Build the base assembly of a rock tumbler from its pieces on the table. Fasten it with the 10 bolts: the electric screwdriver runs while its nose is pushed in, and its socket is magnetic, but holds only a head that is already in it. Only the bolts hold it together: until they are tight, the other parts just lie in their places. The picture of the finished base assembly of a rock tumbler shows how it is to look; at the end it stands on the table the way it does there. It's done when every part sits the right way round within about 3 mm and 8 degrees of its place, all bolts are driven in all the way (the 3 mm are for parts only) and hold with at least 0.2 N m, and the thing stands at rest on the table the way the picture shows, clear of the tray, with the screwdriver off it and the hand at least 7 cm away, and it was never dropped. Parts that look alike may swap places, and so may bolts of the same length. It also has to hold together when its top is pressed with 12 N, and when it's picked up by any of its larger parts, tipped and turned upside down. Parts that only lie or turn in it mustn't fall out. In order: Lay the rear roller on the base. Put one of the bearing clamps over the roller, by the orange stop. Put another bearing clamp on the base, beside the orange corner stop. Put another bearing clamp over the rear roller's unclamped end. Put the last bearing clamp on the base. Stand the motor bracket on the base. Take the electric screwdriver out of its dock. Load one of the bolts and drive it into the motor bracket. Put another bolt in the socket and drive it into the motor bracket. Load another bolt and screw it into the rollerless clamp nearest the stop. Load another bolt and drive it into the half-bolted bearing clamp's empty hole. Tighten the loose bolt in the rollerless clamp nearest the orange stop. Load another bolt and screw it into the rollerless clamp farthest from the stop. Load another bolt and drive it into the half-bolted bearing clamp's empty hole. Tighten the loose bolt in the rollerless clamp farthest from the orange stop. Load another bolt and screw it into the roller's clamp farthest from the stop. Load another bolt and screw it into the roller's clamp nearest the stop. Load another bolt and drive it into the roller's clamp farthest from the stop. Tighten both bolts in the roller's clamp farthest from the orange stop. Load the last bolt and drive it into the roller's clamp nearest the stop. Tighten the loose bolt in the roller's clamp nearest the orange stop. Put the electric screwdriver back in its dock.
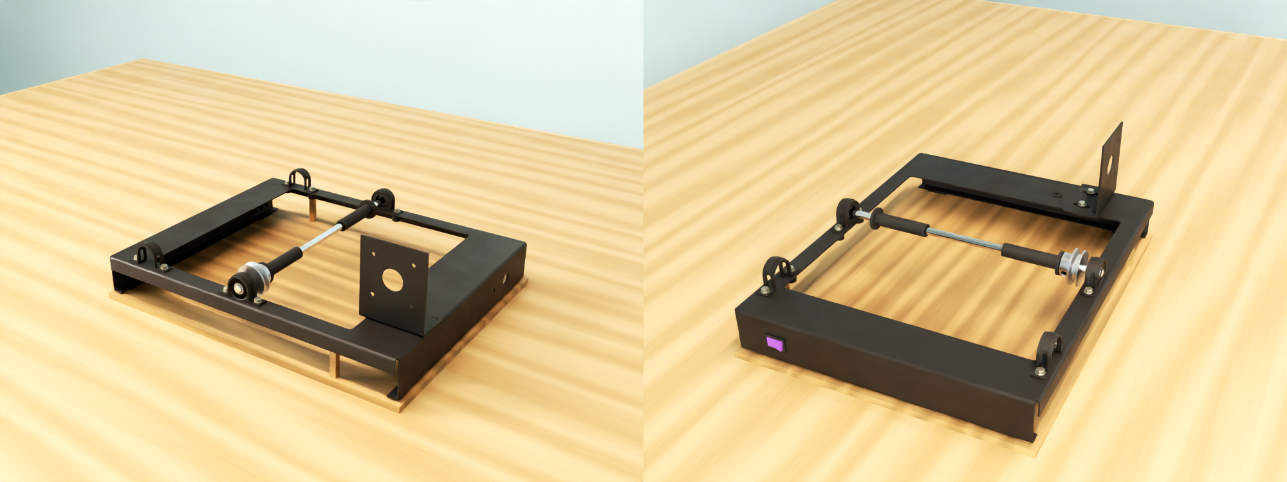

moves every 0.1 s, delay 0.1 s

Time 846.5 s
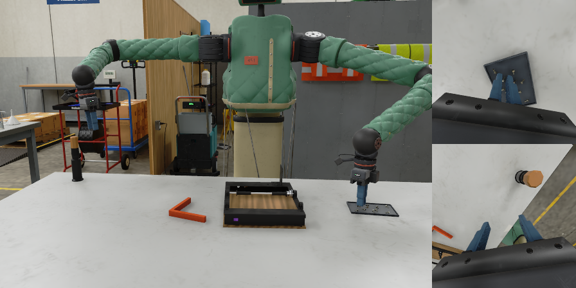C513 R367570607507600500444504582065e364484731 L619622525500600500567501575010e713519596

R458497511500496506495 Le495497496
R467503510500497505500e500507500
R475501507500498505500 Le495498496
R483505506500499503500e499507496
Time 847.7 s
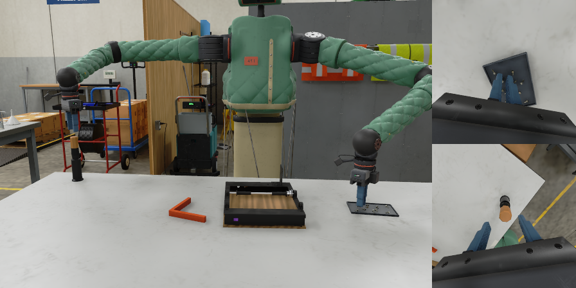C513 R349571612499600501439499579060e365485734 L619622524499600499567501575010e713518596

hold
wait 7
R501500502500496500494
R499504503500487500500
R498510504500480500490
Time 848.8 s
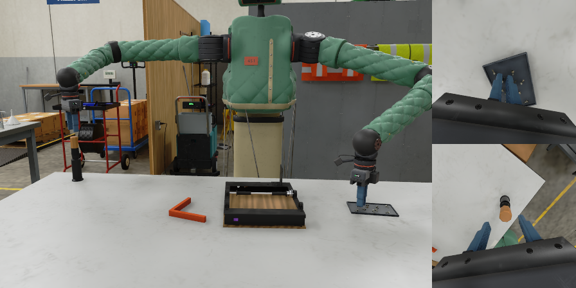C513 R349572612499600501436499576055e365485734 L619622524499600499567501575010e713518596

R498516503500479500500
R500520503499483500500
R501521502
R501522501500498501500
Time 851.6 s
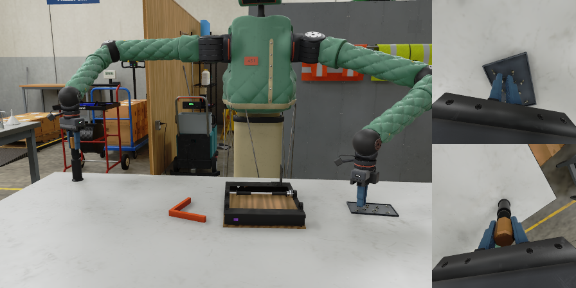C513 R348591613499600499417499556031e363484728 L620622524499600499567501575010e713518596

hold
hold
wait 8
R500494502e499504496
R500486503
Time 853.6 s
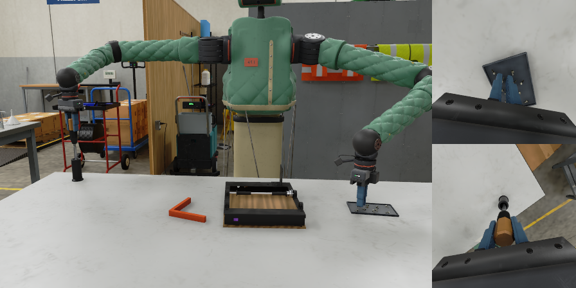C513 R348568614499600500417499556031e365484736 L619622524499600499567501575010e713519596

R501487500
hold
hold
hold
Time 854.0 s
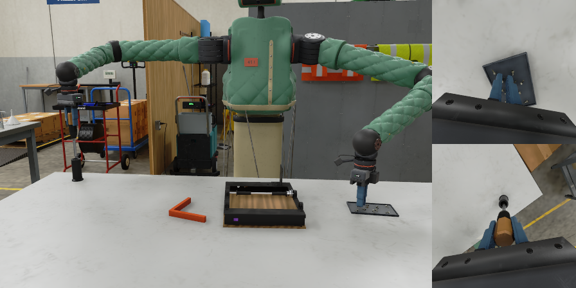C513 R348566613499600500417499556031e365484736 L619622524499600499567501575010e713519596

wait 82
L501501501
L501503501
L502504501
L502503501
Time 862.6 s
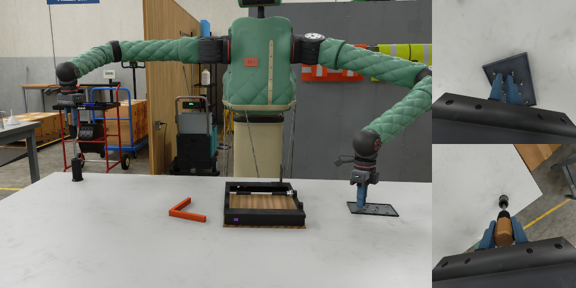C513 R348566613499600500417499556031e365484736 L620623524500600499567501575010e713520596

L501502501
L501502501
L501503501
L501503501
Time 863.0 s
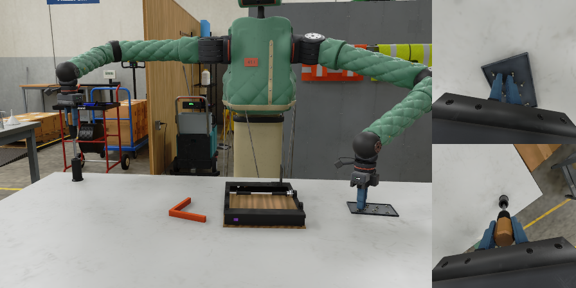C513 R348566613499600500417499556031e365484736 L620624524500600499567501575010e713520596

L501502500
L501502500
hold
L501499501
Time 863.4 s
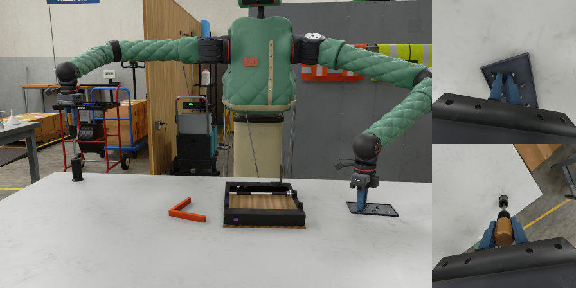C513 R348566614499600500417499556031e365484736 L620625524499600499567501575010e712521596

hold
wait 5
L501499501500500500490
hold
hold
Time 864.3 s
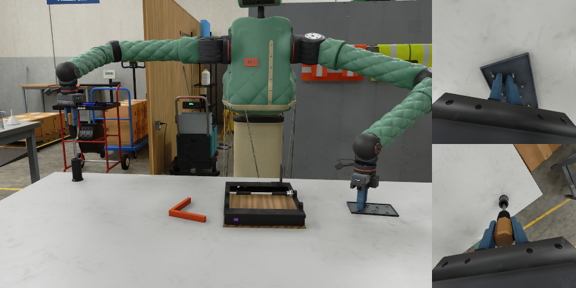C513 R348566613499600500417499556031e365484736 L620625524500600499567501575003e712521596

hold
hold
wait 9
R502490501 L501493500
R502478500 L500484500500499500500
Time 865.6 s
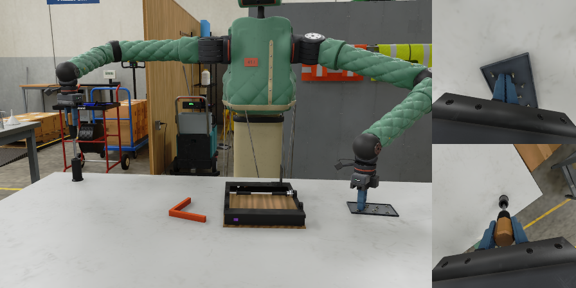C513 R348565613499600500417499556031e365484736 L620625524500600499567501575002e713520596

R512473497500501500500 L498479500501492503500
R529477492 L496481502503481507500
R543484487500502500500 L494484502505473509500
R550492484500502500500 L493487502508468510500
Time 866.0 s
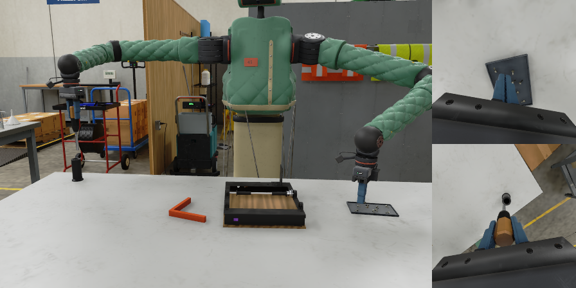C513 R356557611499600500418499557031e365483735 L618617524493600502551502586002e715519599

R552497483500502500500e494504476 L492488501509467510500e501502503
R553499484500502500500 L492488501510467510500
R551498484500502500500 L492487503512468510500
R550499484500502499500 L493487503513469509500
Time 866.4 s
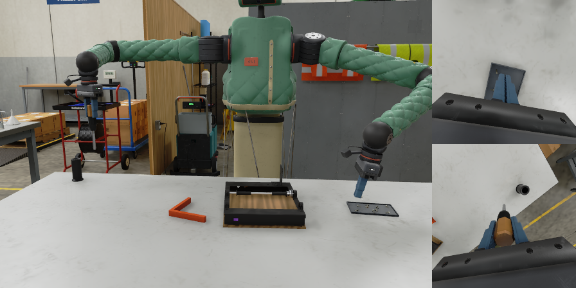C513 R377556603498600500420498560031e363484726 L614613524477597508506493600002e717520602

R553498482500502499500 L494487502515468508500
R551498483500502500500 L494488502516470508500e500502500
R552498482500502500500 L493488502518469508500
R550498484499502500500 L492488501519471507500
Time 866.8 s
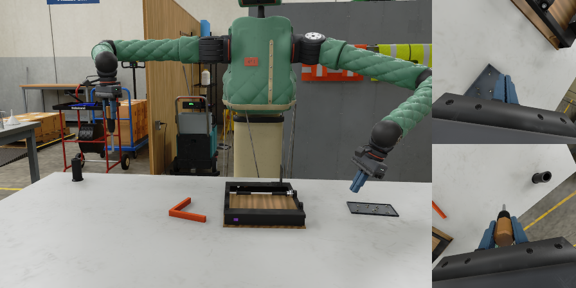C513 R398557595498600500422499563031e361485713 L611608524461591515463469588002e719520604

R552497484499502500500 L491489502520471506500
R552497485500502500500 L491489501521472505500
R551497484500502500500 L491490502523473505500
R549498483500502500500e503503449 L490492502523475505500e495505495
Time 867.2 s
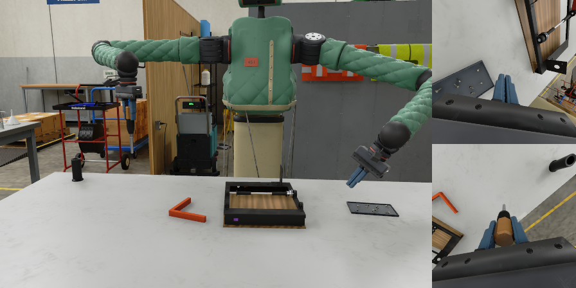C513 R420557587498600500424499565031e360487695 L608603524446581522436444552002e719523604

R551498483500502499500 L490493502524475505500
R552497484500502499500 L489493501526476504500
R552497486500502500500 L488495502527477504500
R553497485499502500500 L488495502528478503500
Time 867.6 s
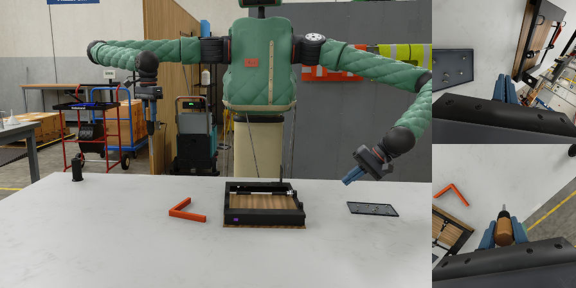C513 R441556579499600500426499567031e362488674 L603602524433569528429430502002e717525604

R552498485499502500500e515502442 L489495502529480503500e491508493
R551498484500503500500 L487495502530481503500
R550498484 L487496502530482502500
R551498485500502499500 L487498502531483501500
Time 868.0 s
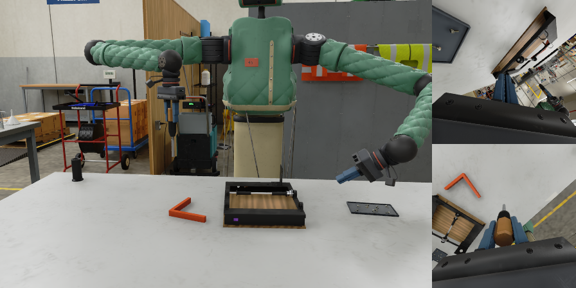C513 R463556571498600500429499570031e368489651 L598601525422553533438438452002e715528602

R550497486499502499500e525503446 L489498501531485501500e487509490
R550496485499502500500 L488498502532486502500
R550496484500502500500 L488498502532488501500e485524497
R548498485500502500500 L489500502530490501500e484537503
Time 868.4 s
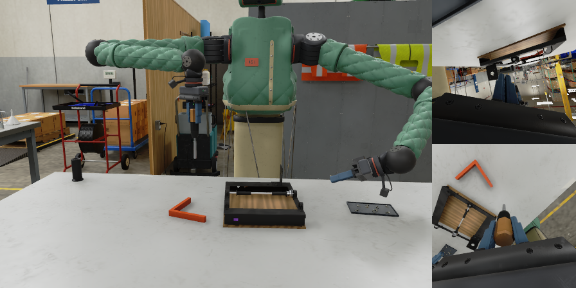C513 R484556564498600500431499572031e379490630 L593601526414537536453470417002e712532601

R550497484499502500500 L491499502525492501500e485537506
R550497484499502500500 L494499502518495501500e487529504
R551497484500502499500 L497498502511497500500
R550497485500502499500e541503456 L498499501504499500500
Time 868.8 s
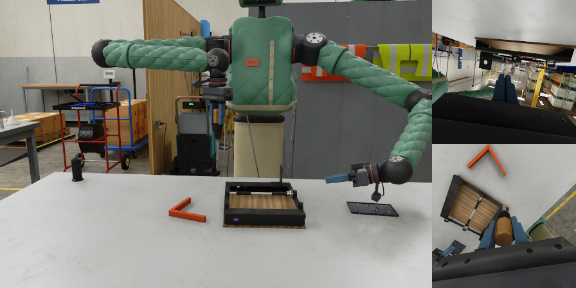C513 R506556556498600500433499574031e394492609 L590602527410524537461500408002e709543605

R551496485500502500500 L498498501
R551496485499502500500
R551496484499502500500
R549498484499502499500
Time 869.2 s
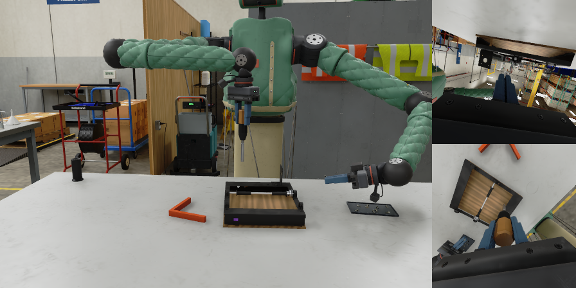C513 R528555548498600500435499576031e412492592 L590602527410524537462501408002e709544604

R549498484500502499500e547503469
R550498484500503500500 Le492505497
R549498485
R548500485499502500500
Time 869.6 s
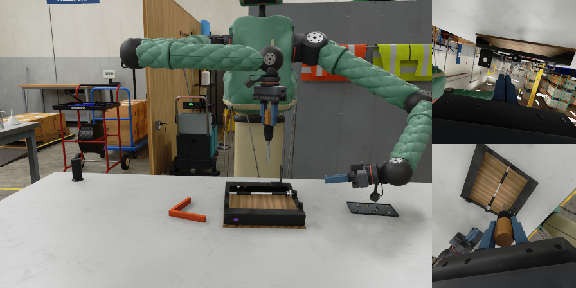C513 R549556541498600500438498579031e431493580 L590602527410524537462501408002e708544605

R549496483499502499500e551501477
R548498484500502499500
R546499485500502499500
R544498486499502500500
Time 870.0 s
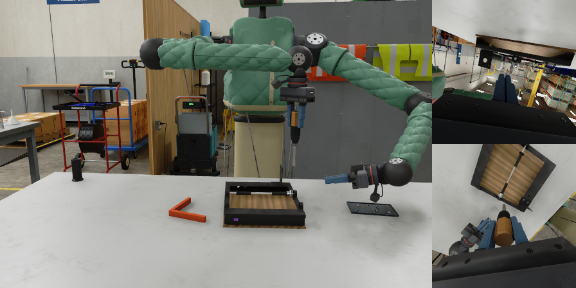C513 R571556533498600501441499580031e451493571 L590602527410524537462501408002e709544605

R537499488499502500500
R531500490
R520502494
R514503497499501499500
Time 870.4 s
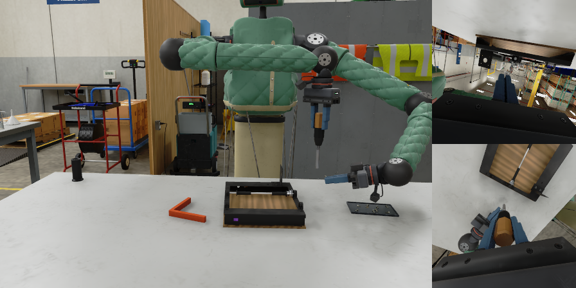C513 R586556527498600500442499582031e465494567 L590602527410524537462501408002e709544605

R508502499
hold
R500498501500500500500
R499498501
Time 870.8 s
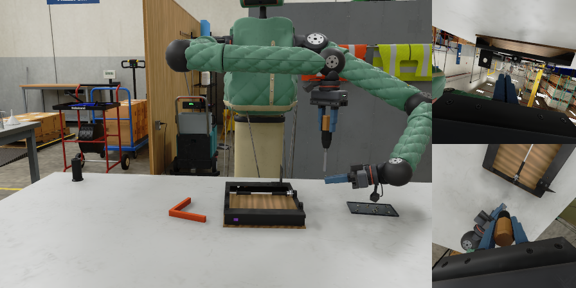C513 R589558526499600500443500582031e467495566 L590602527410524537462501408002e709544605

hold
R499497501
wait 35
R499498502
R501502503
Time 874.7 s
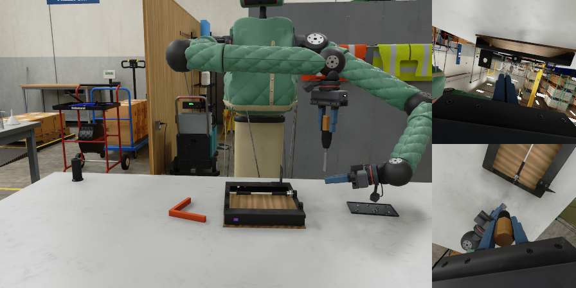C513 R589558526499600500443499582031e467495566 L590602527410524537462501408002e709544605

R504506505
R504507505
R502505503
R499502502 L500498501
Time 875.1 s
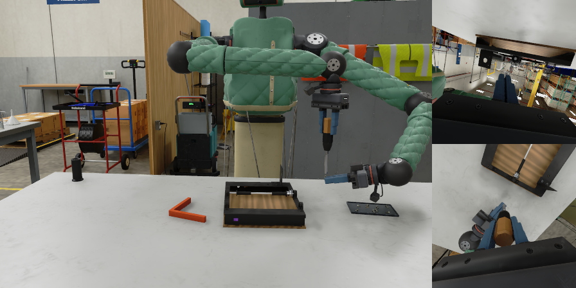C513 R591561527499600500443499582031e469497566 L590602527410524537462501408002e709544605

hold
hold
hold
hold
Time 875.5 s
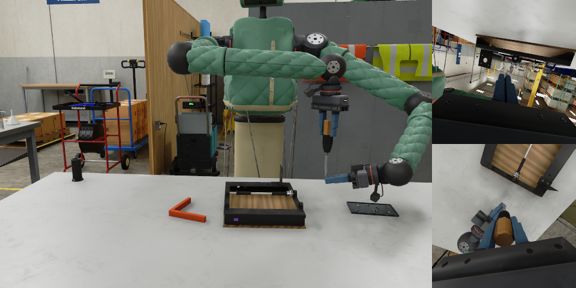C513 R590562527499600500443499582031e469497566 L590601527410524537462501408002e709544605

hold
R500498501
R501499501
R501499501
R501499501
R500499503
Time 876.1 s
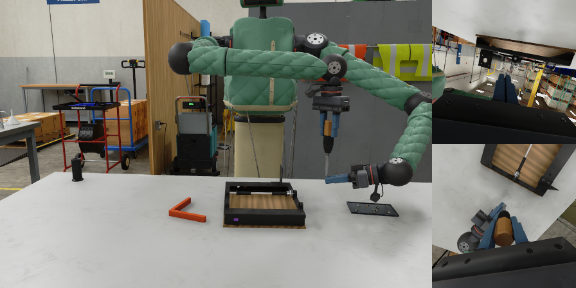C513 R591562527499600500443499582031e469497566 L590602527410524537462501408002e709544605

R498500504
R496500503
R496499501
R497499500
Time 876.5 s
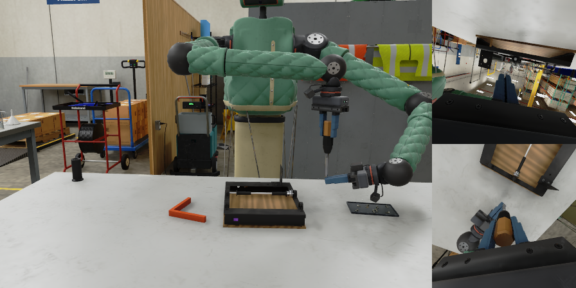C513 R590562528499600500443500582031e468497566 L590602527410524537462501408002e709544605

R498499499
R500499499
R501499500
R501499501
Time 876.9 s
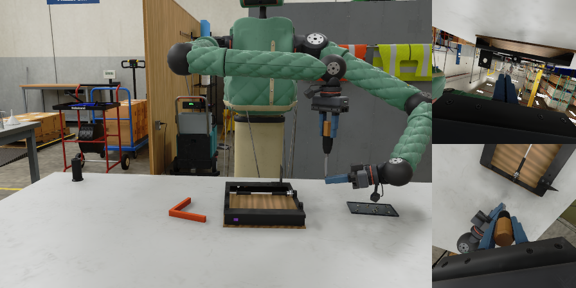C513 R591563527498600501443499582031e469497566 L590602527410524537462501408002e709544605

R501499502
R500499503
R499498503
R498498502
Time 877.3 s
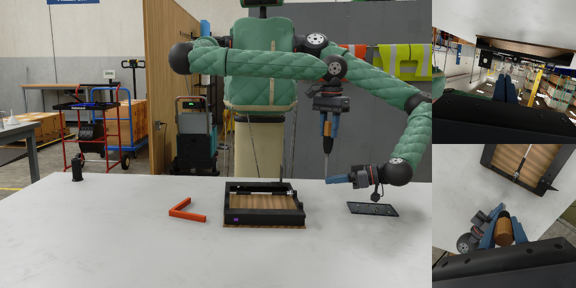C513 R591563527498600500443499582031e469497566 L590602527410524537462501408002e709544605

R498499501
R498499501
R499499500
hold
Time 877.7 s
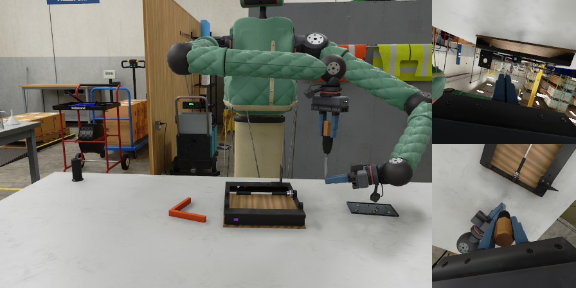C513 R590563527499600500443499582031e469497566 L590602527410524537462501408002e709544605

R500499500
R501499501
hold
R499498502
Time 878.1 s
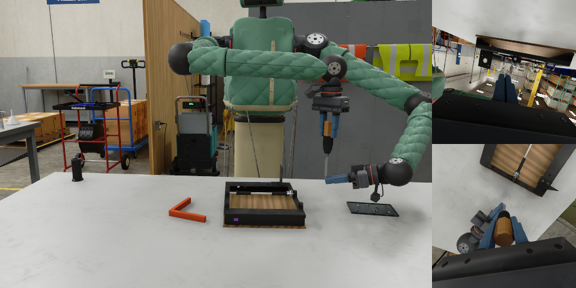C513 R591563527498600500443499582031e470497566 L590602527410524537462501408002e709544605

hold
hold
hold
hold
hold
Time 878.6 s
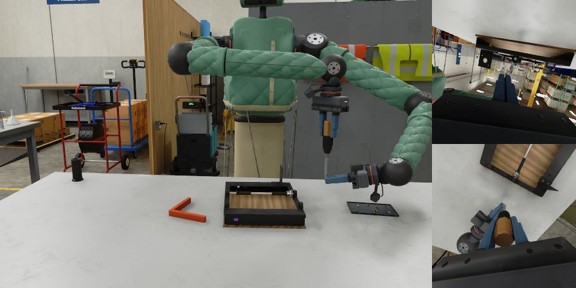C513 R591562527498600500443499582031e469497566 L590602527410524537462501408002e709544605

hold
R499499502500496500500
R499498502500488500500
R499498502500479500500
R499498502500470500500
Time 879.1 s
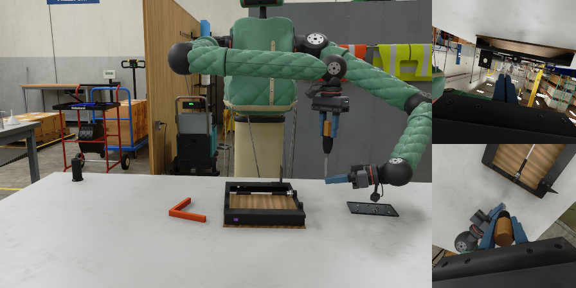C513 R591562527498600500434499575031e469497566 L590602527410524537462501408002e709544605

R499499502500464500500
R499499501500462500500
R499498501500462500500
R499498501500462500500
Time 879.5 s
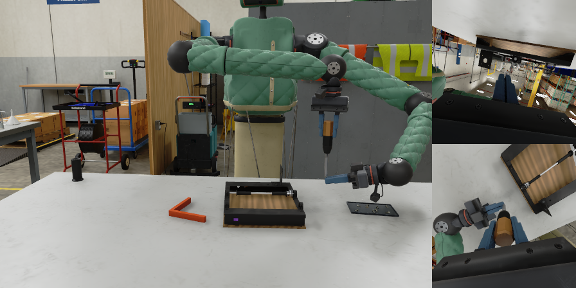C513 R590563528498600498405499532031e469495566 L590602527410524537462501408002e709544605

R500498501500462500500
R500498502501463501500
R500498502500462501500
R499498502500462500500
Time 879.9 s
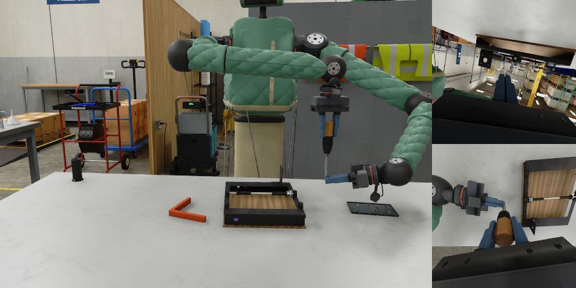C513 R590563528499600498403498477031e469494566 L590601527410524537462501408001e709544605

R499499502501463500500 L499498501
R499499502501471500500
R499499502500485500500
hold
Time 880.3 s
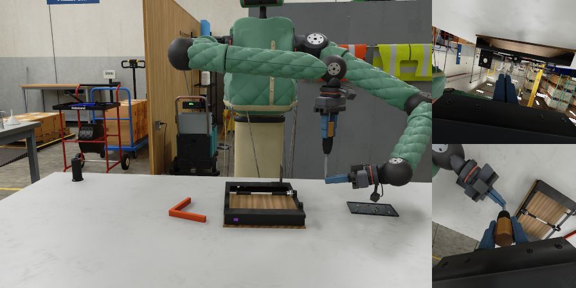C513 R589563528500600497424498436031e469493566 L590602527410524537462501408002e709544605

hold
hold
L499498501500500500518
hold
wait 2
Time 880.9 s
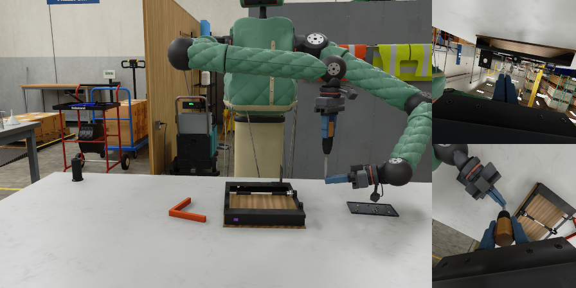C513 R589563528500600497424498435031e469494566 L590602527410524537462501408018e709544605

hold
hold
R499497501
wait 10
R499491502 L505497499
R497481503500501500500 L514494496500500500503
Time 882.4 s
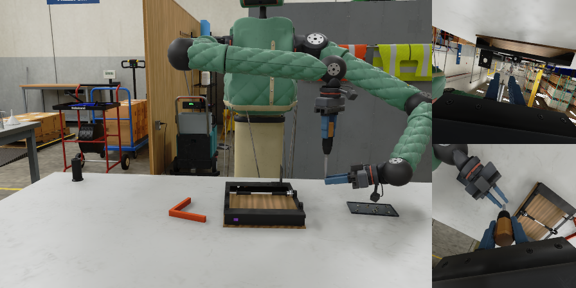C513 R589563528500600498424498435031e469493566 L590602527410524538462501408020e709544605

R488478510500506500500 L523493497498500494500
R474485521500513500500 L527494502495500484493
R463492530500518500500 L529496506492499476500
R458495534500521500500 L531500509490499470487e520458501
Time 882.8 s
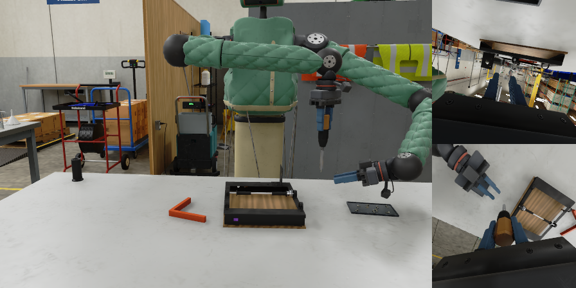C513 R582557534499600497416498445031e458490568 L600600526415539536462502407022e716533607

R458497535501521500500 L530508509489499468500
R457498535501521500500 L528514505489499468500
R459500534500521500500 L521521504490500470500
R462502532500520500500 L516523502491500473500
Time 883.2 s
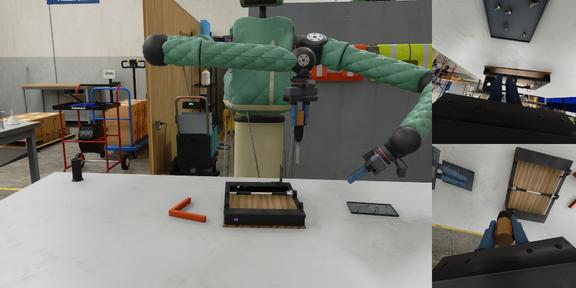C513 R565556549499600498404499473031e440490575 L613604528441577524465503406009e722519608

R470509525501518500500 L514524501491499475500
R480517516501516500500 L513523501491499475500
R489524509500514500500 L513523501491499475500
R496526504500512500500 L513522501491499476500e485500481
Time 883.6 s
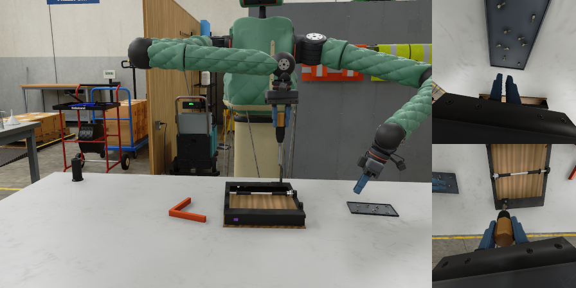C513 R555562557499600498400499499031e431495580 L620614528472595512467502405009e720517604

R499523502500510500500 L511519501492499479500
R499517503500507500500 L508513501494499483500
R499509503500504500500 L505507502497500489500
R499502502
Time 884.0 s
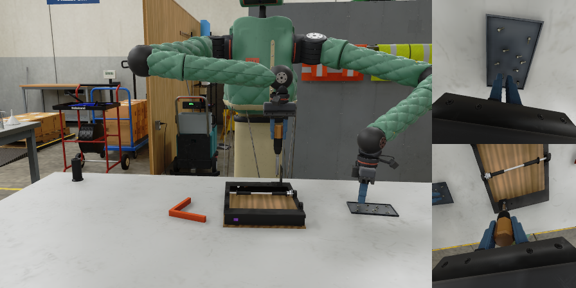C513 R555572558498600499401498512031e431500580 L625622527499600501469501405009e716517600

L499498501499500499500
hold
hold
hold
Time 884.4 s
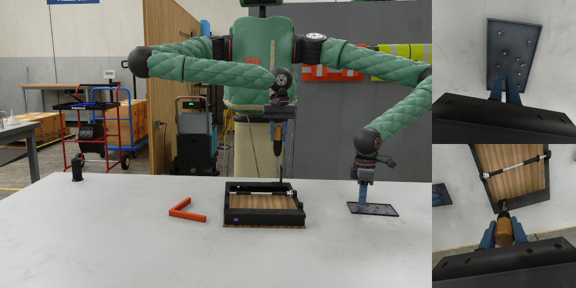C513 R555572558498600499401498512031e431500580 L625622527501600500469500405009e716517599

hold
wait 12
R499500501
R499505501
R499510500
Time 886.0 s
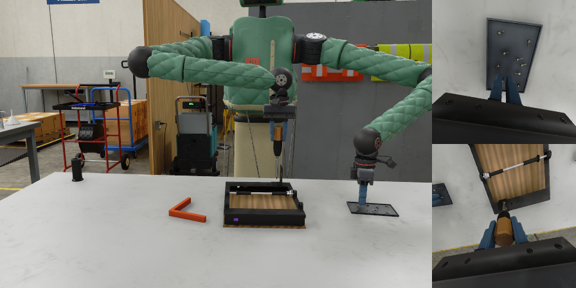C513 R555573558498600499401498512031e431501580 L625622527501600500469500405009e716517599

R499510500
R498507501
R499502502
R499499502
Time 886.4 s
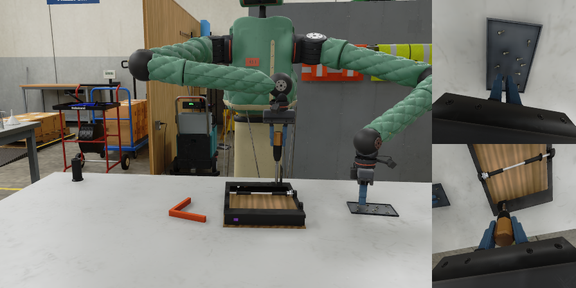C513 R554577558498600499401498512031e431503581 L625622527501600500469500405009e716517599

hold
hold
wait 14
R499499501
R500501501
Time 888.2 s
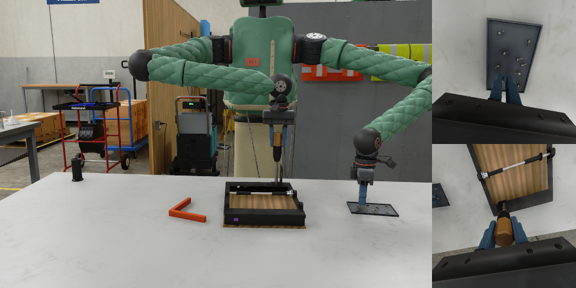C513 R554578558498600499401498512031e431503581 L625622527501600500469500405009e716517599

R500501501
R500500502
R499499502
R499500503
